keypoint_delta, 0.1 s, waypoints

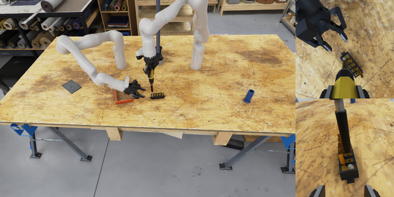R -87 911 921, 85 52 8, -1 16 -99, 54. L -19 726 912, 1 100 1, 53 -1 84, 31. Camera 965, -4 73 69, 100 5 0

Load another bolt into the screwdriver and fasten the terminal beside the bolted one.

R434472521494517449474526549 L500499499495500492506500509
